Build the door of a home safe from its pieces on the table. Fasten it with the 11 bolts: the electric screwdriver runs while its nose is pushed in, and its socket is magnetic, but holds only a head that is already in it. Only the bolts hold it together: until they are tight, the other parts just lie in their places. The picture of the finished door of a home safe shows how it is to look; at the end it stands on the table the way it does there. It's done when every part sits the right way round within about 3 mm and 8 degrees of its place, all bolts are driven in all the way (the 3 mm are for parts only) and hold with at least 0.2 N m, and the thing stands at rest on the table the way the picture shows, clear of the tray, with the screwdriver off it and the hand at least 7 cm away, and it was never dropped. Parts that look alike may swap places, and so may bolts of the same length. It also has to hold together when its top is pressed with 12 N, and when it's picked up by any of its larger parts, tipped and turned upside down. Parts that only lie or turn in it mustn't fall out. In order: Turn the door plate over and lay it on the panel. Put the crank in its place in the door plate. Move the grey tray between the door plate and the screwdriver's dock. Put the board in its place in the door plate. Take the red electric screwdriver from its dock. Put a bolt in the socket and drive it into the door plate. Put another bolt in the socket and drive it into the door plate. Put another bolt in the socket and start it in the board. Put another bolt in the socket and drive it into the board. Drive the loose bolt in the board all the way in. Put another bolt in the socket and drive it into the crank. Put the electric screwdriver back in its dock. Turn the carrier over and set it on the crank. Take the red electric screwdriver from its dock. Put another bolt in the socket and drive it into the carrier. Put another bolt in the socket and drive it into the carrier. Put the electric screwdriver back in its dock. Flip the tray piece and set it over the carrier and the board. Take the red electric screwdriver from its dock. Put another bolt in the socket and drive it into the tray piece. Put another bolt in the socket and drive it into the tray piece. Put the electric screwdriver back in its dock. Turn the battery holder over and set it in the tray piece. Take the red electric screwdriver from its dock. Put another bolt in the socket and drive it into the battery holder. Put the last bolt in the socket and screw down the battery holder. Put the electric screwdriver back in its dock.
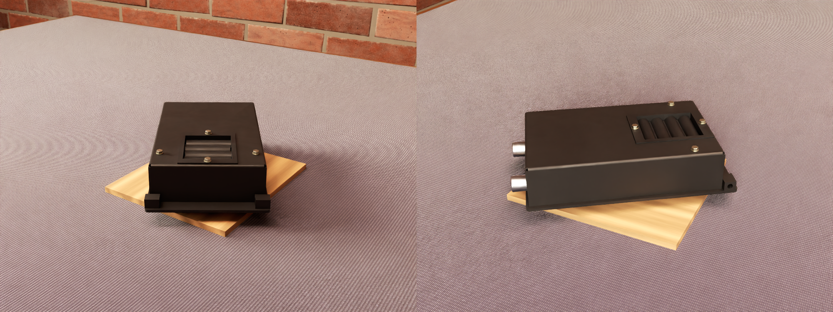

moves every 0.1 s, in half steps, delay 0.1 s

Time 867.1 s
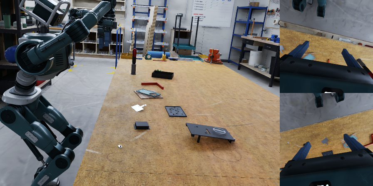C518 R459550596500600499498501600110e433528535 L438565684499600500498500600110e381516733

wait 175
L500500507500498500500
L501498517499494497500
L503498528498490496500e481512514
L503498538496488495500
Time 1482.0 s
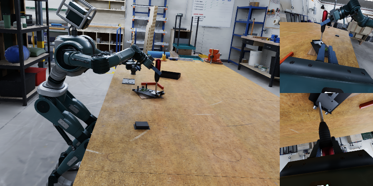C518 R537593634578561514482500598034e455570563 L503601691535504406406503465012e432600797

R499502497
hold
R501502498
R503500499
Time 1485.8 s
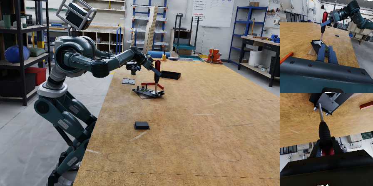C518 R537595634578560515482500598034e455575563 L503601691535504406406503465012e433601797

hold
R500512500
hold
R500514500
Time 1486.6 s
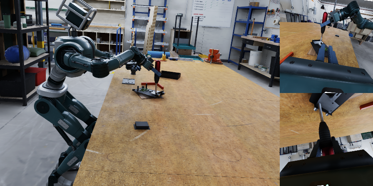C518 R537595634578560515482500598034e455575563 L503601691535504406406503465012e433601797

hold
hold
R500512500
hold
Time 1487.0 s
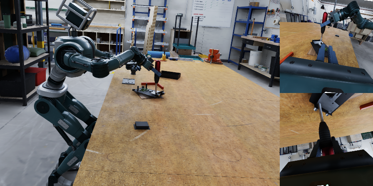C518 R537595634578560515482500598034e455575563 L503601691535504406406503465012e433601797

hold
R498514499
hold
R500512500
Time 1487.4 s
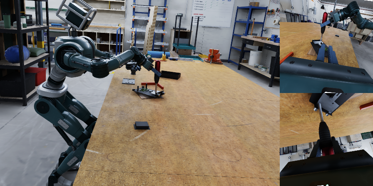C518 R537595634578560515481500598034e455575562 L503601691535504406406503465012e433601797

hold
hold
hold
hold
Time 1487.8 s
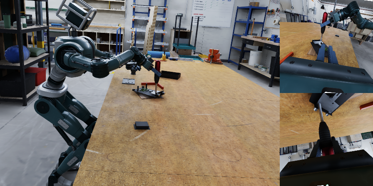C518 R537595634578560515482500598034e455575562 L503601691535504406406503465012e433601797

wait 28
L501502503
R499510502 L498502506503500499500
R502506501 L494506516513498494497
R502500501 L491514528528494487506
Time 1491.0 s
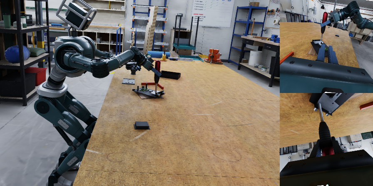C518 R537595634578560515482500598034e455575563 L503601692535505406406503465012e432600797

R502496501 L488520536540492483500
R502496501 L489522538551492481500e483422525
R502496501 L490524541558494478500
R501492503 L487528544563496477500
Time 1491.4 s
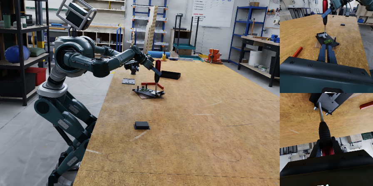C518 R537594634578561515482500598034e455574563 L500605698541526413410524465008e429587803

R499490502 L487532549572500478500
R499486502 L486534553578504480500
R499480502 L485534559583508483500
R499472502 L483532558583512488500
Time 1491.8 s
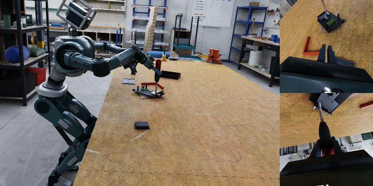C518 R537593634577562515482500598034e455574563 L497612709548559436416553486008e427577805

R497458505 L482530555579516493500e534472484
R487446516e509478511 L481528557579520500500
R478444529 L479528560582522507500e550472471
R465450549e523476530 L476528561580524513500
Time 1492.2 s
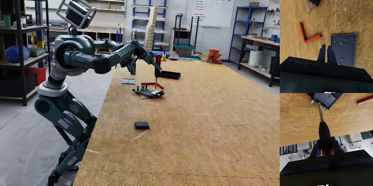C518 R535583637577562515482499598034e458570566 L493619723547586480421551534008e436571800

R455450568 L477520557575524517500
R448458578 L478522548564522519500
R448470578 L480528537553518521500
R445466579 L485528526537512517500
